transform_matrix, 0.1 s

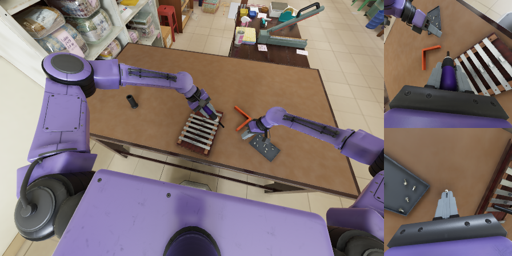R 479 -223 36, -9 32 -94, -26 91 33, 2. L 506 -6 170, -2 -63 -78, -51 68 -53, 31. Base. Camera 115 12 709, 47 9 -88, 19 -98 0
right matrix: -0.962 -0.259 -0.088 0.479 -0.274 0.907 0.321 -0.223 -0.004 0.333 -0.943 0.036; gripper: 0.002
left matrix: -0.862 -0.507 -0.024 0.506 -0.381 0.677 -0.630 -0.006 0.335 -0.533 -0.777 0.170; gripper: 0.031
base: 0.000 0.000 0.000

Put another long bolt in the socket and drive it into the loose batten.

right matrix: -0.983 0.172 -0.059 0.482 0.141 0.929 0.343 -0.203 0.113 0.329 -0.938 0.037; gripper: 0.000
left matrix: -0.862 -0.506 -0.024 0.506 -0.380 0.676 -0.631 -0.006 0.336 -0.535 -0.775 0.171; gripper: 0.021
